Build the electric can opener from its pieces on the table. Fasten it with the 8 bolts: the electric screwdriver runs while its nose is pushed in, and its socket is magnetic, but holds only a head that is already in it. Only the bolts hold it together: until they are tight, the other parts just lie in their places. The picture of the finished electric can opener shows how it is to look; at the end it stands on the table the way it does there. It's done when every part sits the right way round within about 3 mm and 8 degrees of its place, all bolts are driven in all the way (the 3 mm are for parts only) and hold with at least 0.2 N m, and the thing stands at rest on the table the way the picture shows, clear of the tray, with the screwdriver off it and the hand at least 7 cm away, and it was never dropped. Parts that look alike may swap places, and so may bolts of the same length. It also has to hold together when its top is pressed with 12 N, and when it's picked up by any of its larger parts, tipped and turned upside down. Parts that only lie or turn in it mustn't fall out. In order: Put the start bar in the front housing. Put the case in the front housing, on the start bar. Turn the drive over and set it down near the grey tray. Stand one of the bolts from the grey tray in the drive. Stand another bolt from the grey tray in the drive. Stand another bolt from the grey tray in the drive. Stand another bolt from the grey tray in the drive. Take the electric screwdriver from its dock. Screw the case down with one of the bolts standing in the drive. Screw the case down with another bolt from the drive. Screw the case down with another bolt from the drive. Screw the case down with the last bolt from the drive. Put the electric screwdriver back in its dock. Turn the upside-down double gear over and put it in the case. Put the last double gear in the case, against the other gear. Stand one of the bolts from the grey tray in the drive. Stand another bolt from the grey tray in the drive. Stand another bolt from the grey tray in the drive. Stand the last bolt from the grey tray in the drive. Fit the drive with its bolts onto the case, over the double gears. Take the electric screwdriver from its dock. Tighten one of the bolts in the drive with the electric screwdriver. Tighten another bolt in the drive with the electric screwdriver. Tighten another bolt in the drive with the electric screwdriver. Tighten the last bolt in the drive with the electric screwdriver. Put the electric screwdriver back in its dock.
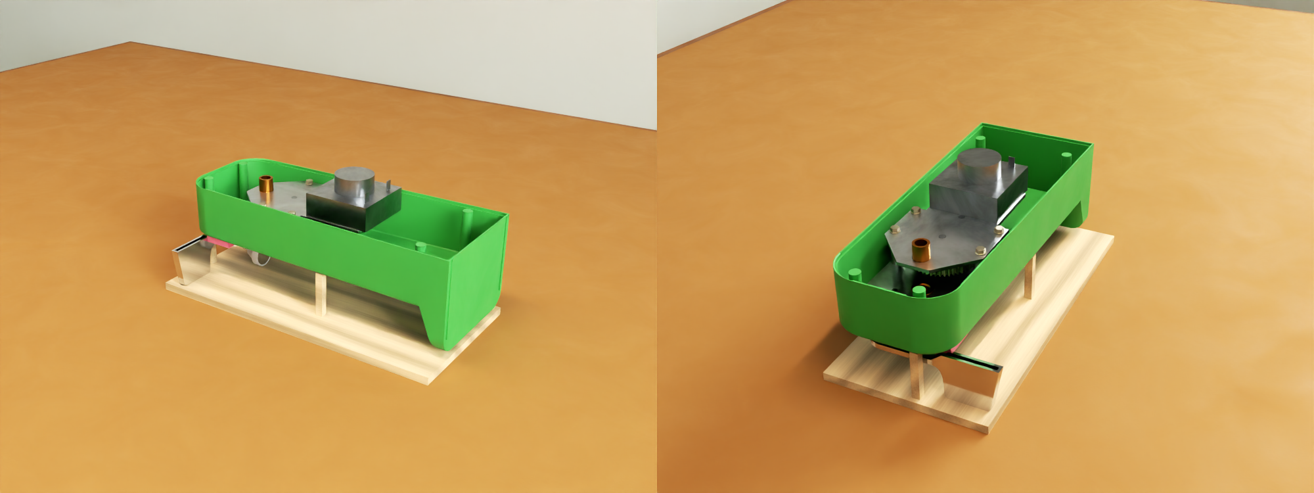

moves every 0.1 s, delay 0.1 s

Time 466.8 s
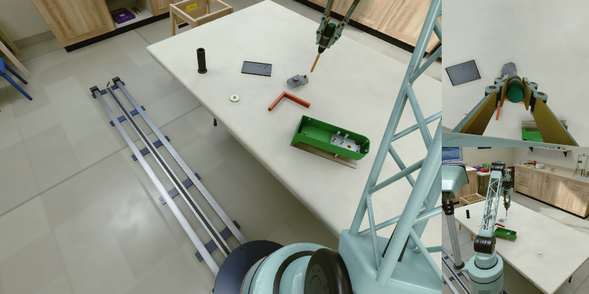C557 R606613452499600502582502442033e581478348 E502557

hold
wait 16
R501497496
R502494490
R502489479
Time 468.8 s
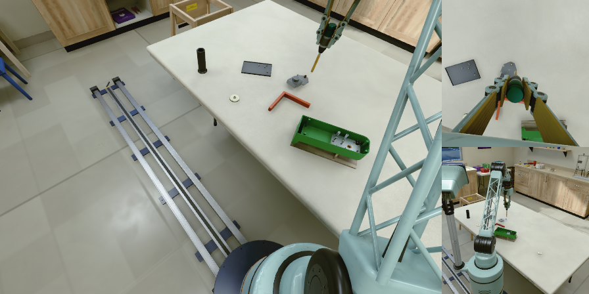C557 R607612451499600502582502442033e581476347 E502557

R502486470
R503484461
R504484455
R505484452
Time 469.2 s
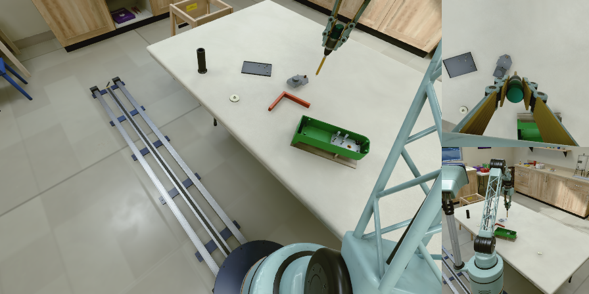C557 R608607436499600503582503442033e580466334 E502557

R505483451
R505484451
R504486451
R504487451
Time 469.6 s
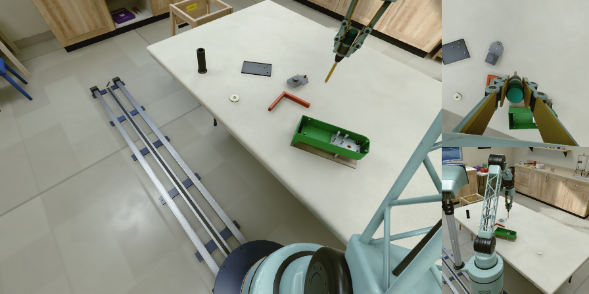C557 R610601416499600504582503442033e579456317 E502557

R504487449
R505487448
R505488448
R505490449497500500500
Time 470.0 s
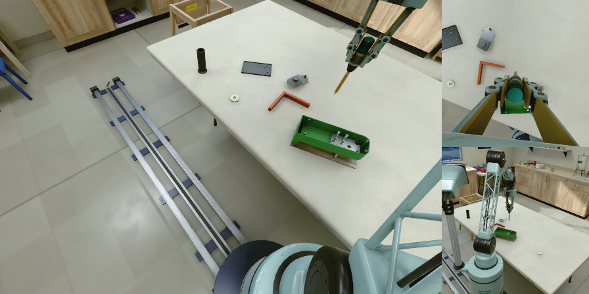C557 R612597397499600504582503442033e577449304 E502557

R504492450
R504493450
R504494450
R505495448
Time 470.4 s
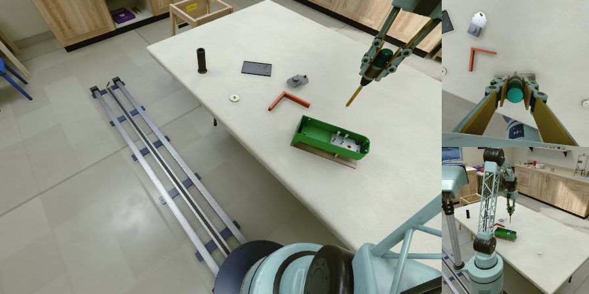C557 R614594374499600503582502442033e574442284 E502557

R505498448
R505502448
R506505450
R505510456
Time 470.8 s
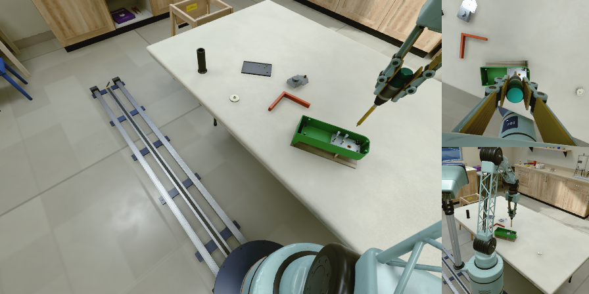C557 R616595353499600503582503442033e570438269 E502557

R503515463
R502521475
R501524487
R501523496
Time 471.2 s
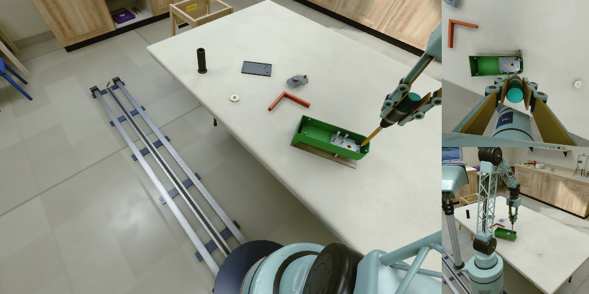C557 R617603341499600502582502442033e570438267 E502557

R501520499
R500515500
R500511501
R500506500
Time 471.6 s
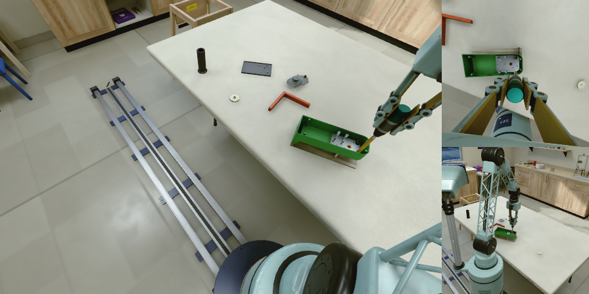C557 R617610341499600501582501442033e574439273 E502557

hold
hold
hold
hold
hold
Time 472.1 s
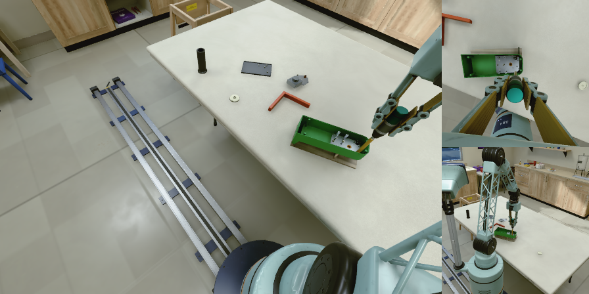C557 R617611341499600501582501442033e574439273 E502557

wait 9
R499501501
R499502501
R499503501
R500502500
R500502500
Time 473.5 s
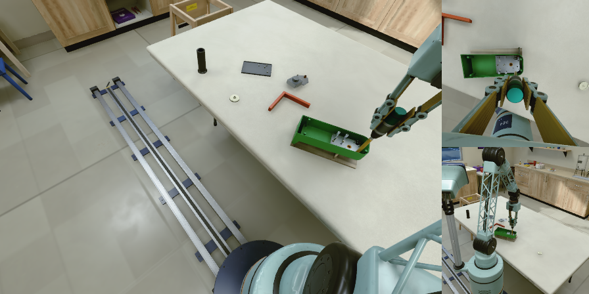C557 R617612341499600501582501442033e575440274 E502557

R500501500
R501501500
R501501499
R500501500
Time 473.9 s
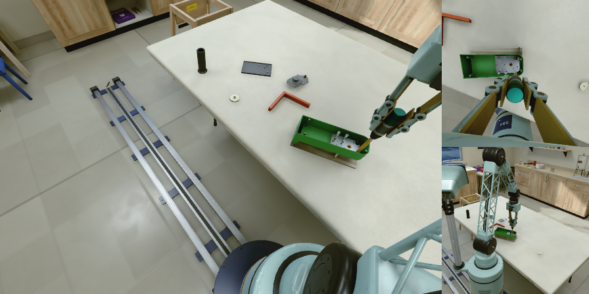C557 R617613341499600501582501442033e575440275 E502557

R498500501
R499499500
R500499498
R501500500
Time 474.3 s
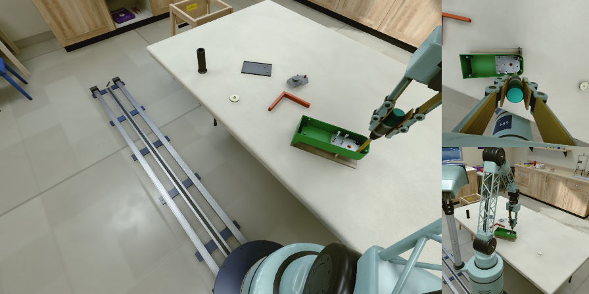C557 R617613341500600501582501442033e575440275 E502557

R501500502
R500500501
R498500499
R499500499
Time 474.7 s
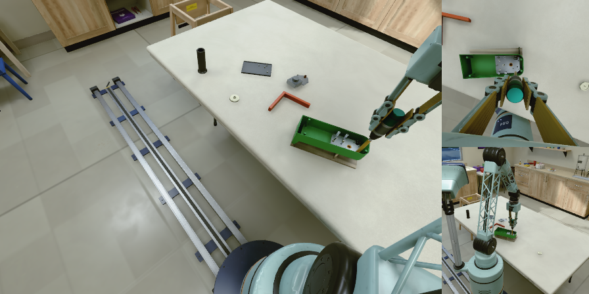C557 R617614341499600501582501442033e575440276 E502557

R501499500
R501499501
R498500501
R498500500
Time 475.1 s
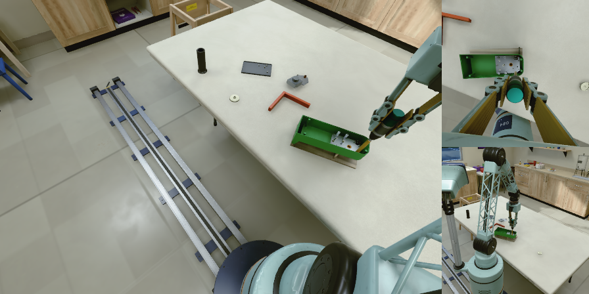C557 R617614341499600501582501442033e575440276 E502557

R500499500
R501499499
R501500500
hold
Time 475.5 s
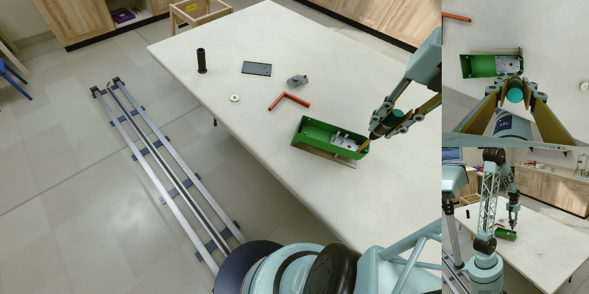C557 R617614341499600501582501442033e575440275 E502557

hold
hold
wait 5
R500501499
R500504499
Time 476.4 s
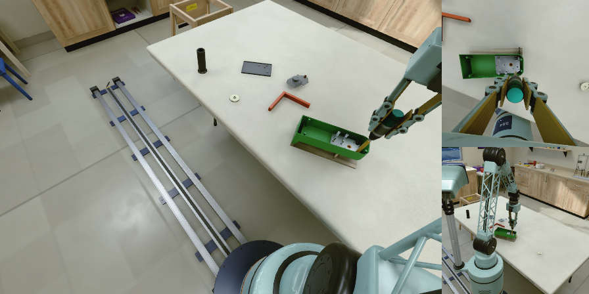C557 R617614341499600501582501442033e576440276 E502557

R500506500
R500506500
hold
hold
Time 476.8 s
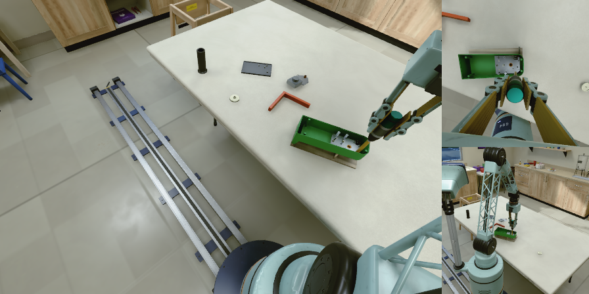C557 R617615341499600501582501442033e576440277 E502557

R500504500
R500504500
hold
hold
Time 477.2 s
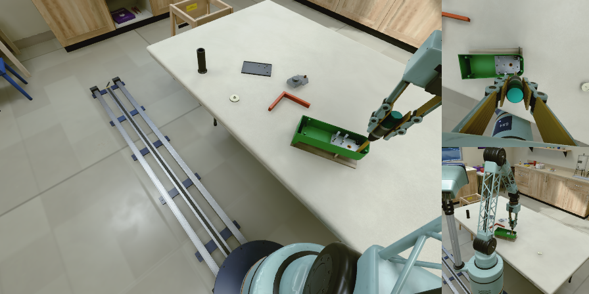C557 R617616341499600501582501442033e576440277 E502557

R500505500
hold
R500504500
hold
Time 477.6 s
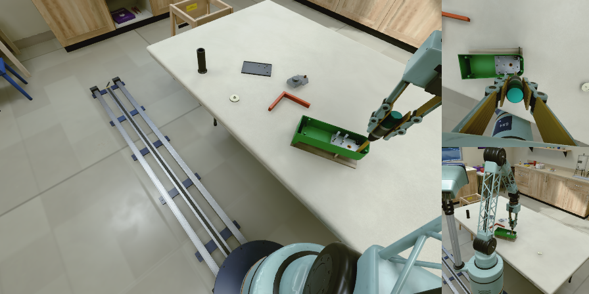C557 R617616341499600501582501442033e576440277 E502557

hold
R500504500
R500505500
hold
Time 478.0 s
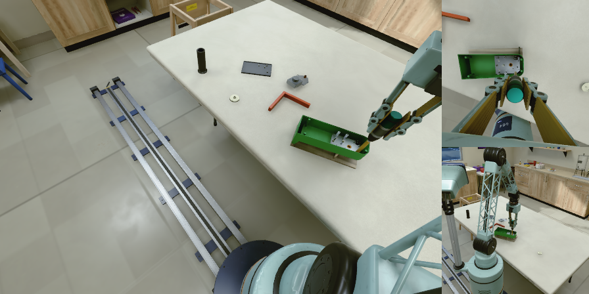C557 R617616341499600501582501442033e577440277 E502557

hold
hold
hold
hold
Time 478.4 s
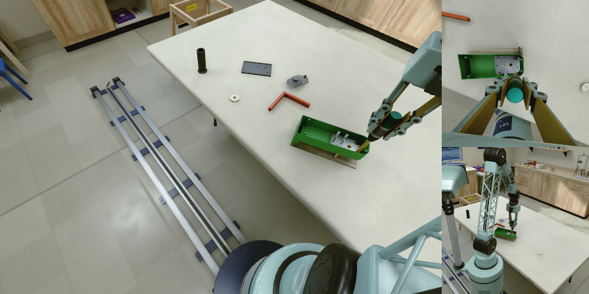C557 R617616341499600501582501442033e577440277 E502557

hold
hold
hold
hold
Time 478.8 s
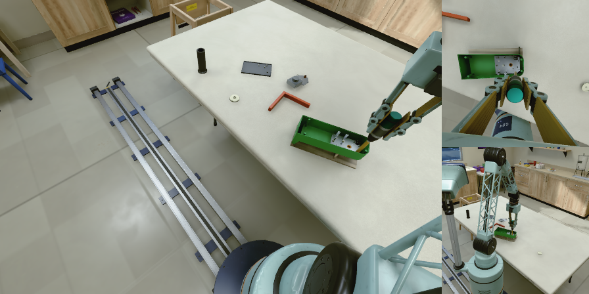C557 R617616341499600501582501442033e577440277 E502557

R500504500
hold
R500505500
hold
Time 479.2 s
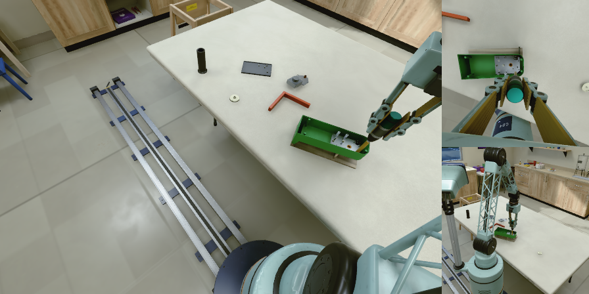C557 R617616341499600501582501442033e577441278 E502557

hold
hold
hold
hold
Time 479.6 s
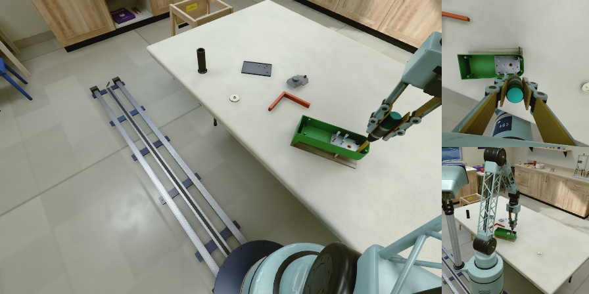C557 R617616341499600501582501442033e577441278 E502557

hold
hold
hold
hold
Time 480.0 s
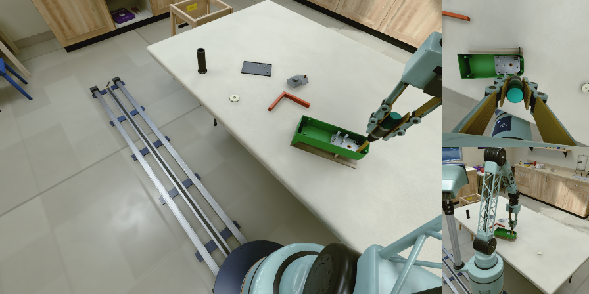C557 R617617341499600501582501443033e577441278 E502557

hold
hold
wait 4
R500502500500499500500
R500499500500497500500
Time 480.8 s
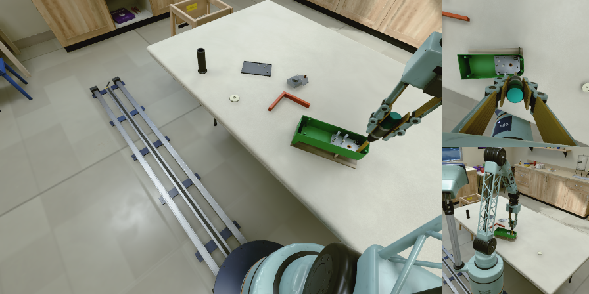C557 R617616341499600501582501443033e577441278 E502557

R500497500500496500500
R499496500500496500500
R499496500500497500500
R500495500
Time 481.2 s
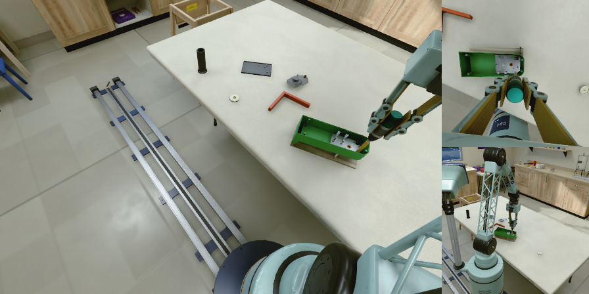C557 R617615341499600501585501447033e576440277 E502557

R500494500
R500493500
R500493500
R500494500
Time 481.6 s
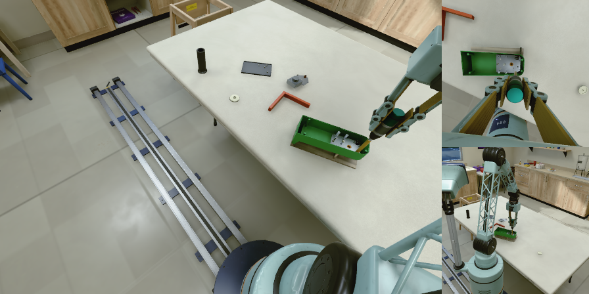C557 R617613342499600501585501447033e575440275 E502557

R500496500
hold
hold
hold
hold
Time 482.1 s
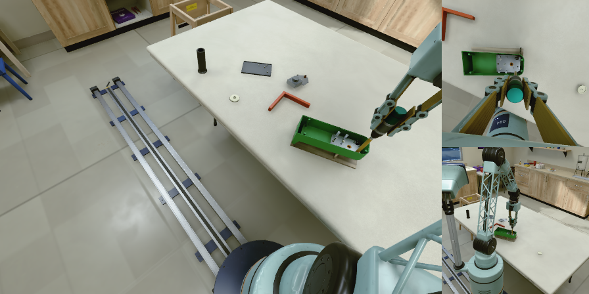C557 R617612341499600501585501447033e574440274 E502557

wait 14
R500498500
R500492500
R500485500
R499477502
R499473507
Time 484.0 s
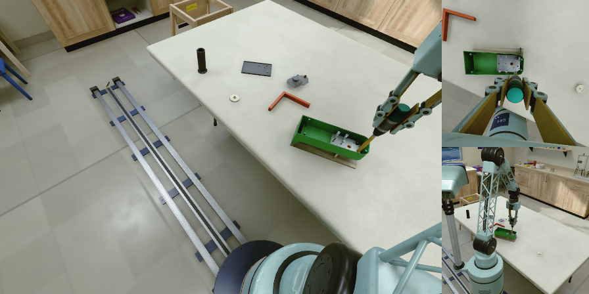C557 R616606342499600501585501447033e572438270 E502557

R498472519
R496475532500500500500
R493480543
R491485548
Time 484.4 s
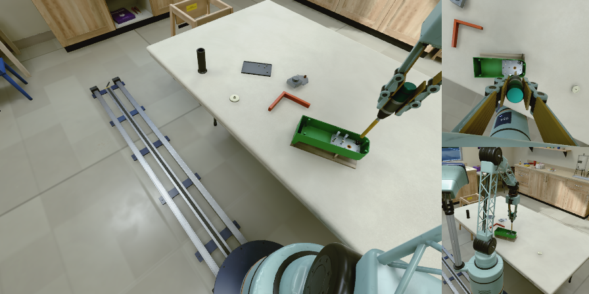C557 R615596353500600500585500447033e570439272 E502557

R491489551
R492490553
R492493554
R492495554
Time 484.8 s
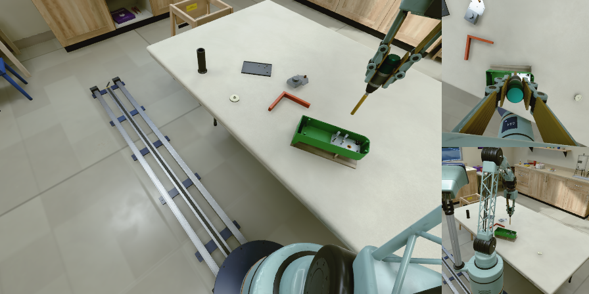C557 R611592374500600499585499447033e572442285 E502557

R492498554
R492499555
R491502554
R491503553
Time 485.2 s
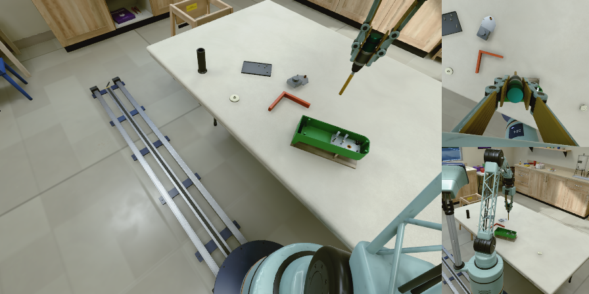C557 R607591396500600499585500447033e574448301 E502557

R492505553
R492506553
R491508553
R490509552
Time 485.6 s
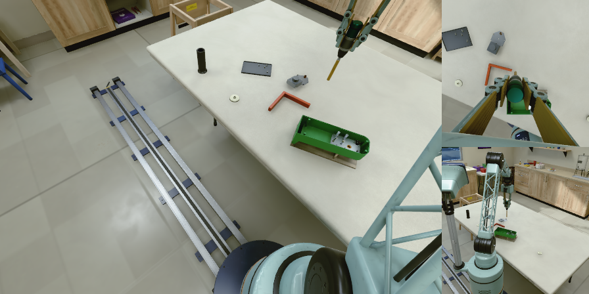C557 R604593418499600499585500447033e575456318 E502557

R491510551
R492511551
R492515550
R491519549
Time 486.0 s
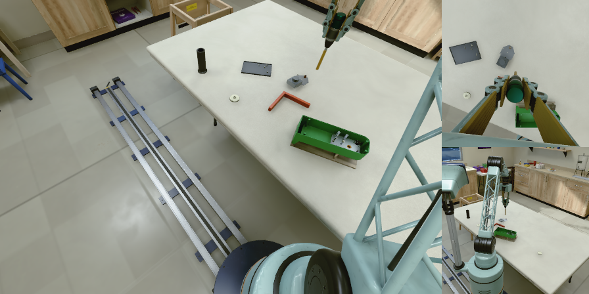C557 R600598439499600499585500447033e576466335 E502557

R492523547
R493526545503500499500
R494532539
R496536531
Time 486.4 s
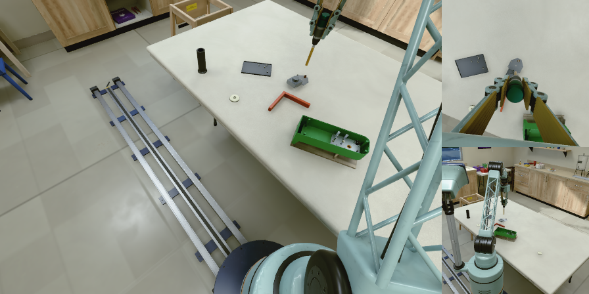C557 R596608457500600499585500447033e575479351 E502557

R499536519
R501531509
R501523503
R501516500
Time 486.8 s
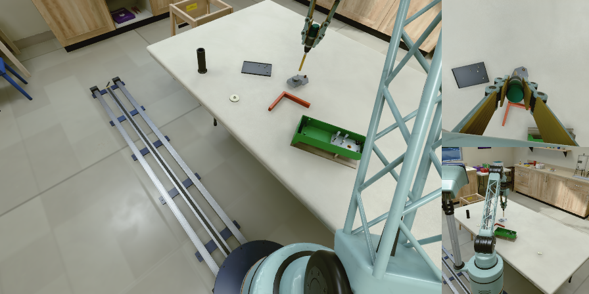C557 R596621463500600501585500447033e576486358 E502557

R501508500
hold
hold
hold
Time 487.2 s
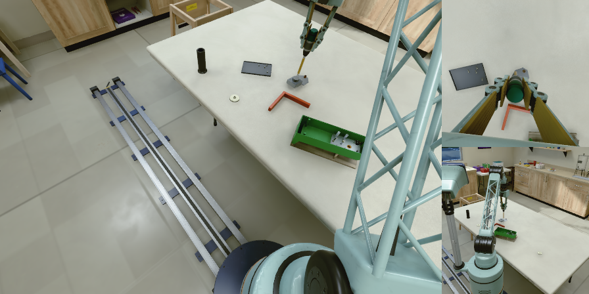C557 R596624463500600501585501447033e576486359 E502557

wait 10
R500500499
R499501499
R499502500
R499502500
R500503499
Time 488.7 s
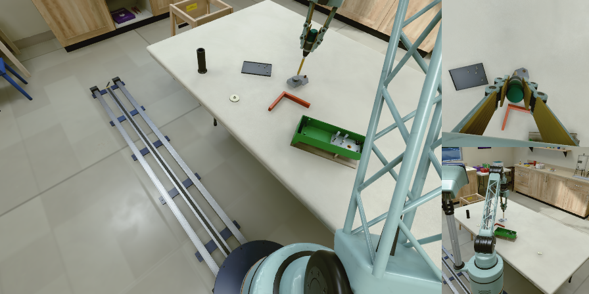C557 R596624463500600502585501447033e576487359 E502557

R500502499
R500501500500494500500
R501501500499478501500
R502501500499465501500
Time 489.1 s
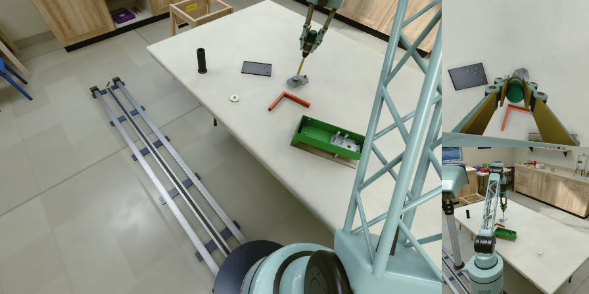C557 R596625463500600502588501453033e576487359 E502557

R502501500499460500500
R501501500500459500500
R501501501500459499500
R501502501500459500500
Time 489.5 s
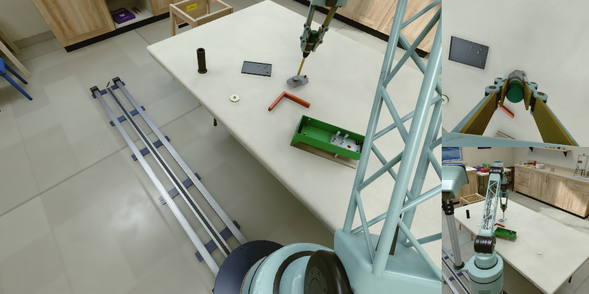C557 R596625463499600500600501509033e577488360 E502557

R500502501500459500500
R500502500500471500500
R499502499500502500500
R499502499500529500500
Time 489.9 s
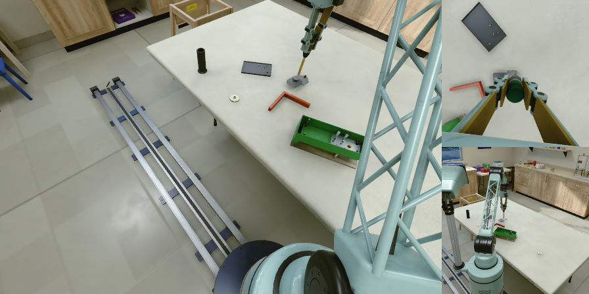C557 R596625463500600500585500553033e576488360 E502557

R500502500500540500500
R500502501500542500500
R499502501500542500500
R498502500500542500500
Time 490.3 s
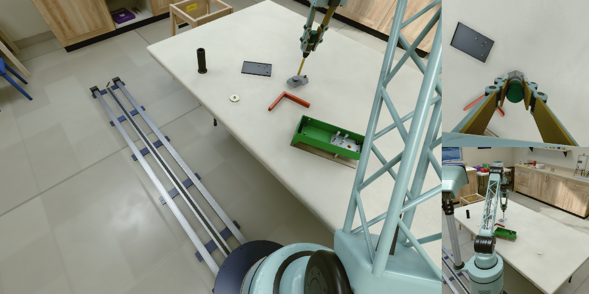C557 R596625463499600501600501500033e577488360 E502557

R499502500500542500500
R500502500500536500500
R501502500499521500500
R500502500499508500500
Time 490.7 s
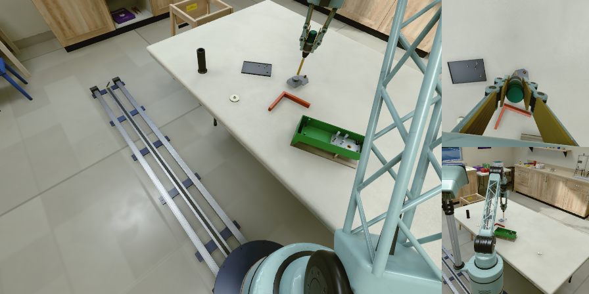C557 R596625463499600501587501450033e577487360 E502557

hold
R500503500
hold
R501504500
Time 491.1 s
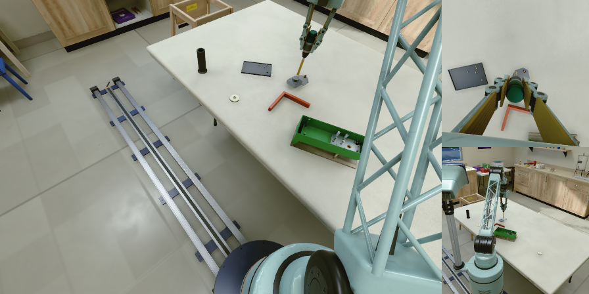C557 R596626463499600501585501448033e577488360 E502557

R501504500
hold
R500504499
R500505499
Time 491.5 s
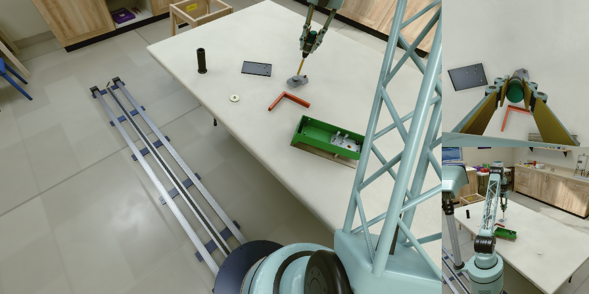C557 R596626463499600501585501448033e577488360 E502557

hold
hold
R500502499
R499501499
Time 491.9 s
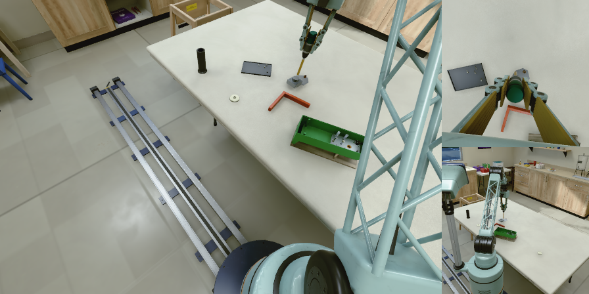C557 R596626463499600501585501448033e577488360 E502557

R500500499
hold
R500501499
hold
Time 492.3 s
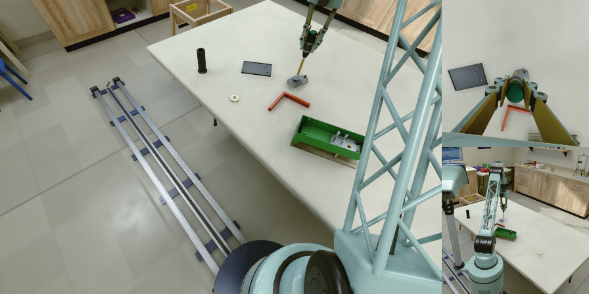C557 R596626463499600501585501448033e577488360 E502557

hold
hold
hold
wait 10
R500500499
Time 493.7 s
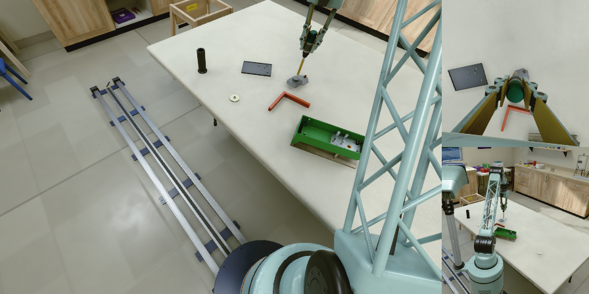C557 R596626463500600501585501448033e576487360 E502557

R500500499498494501500
R500501499499479500500
R500501499499466500500
R500501498499460500500
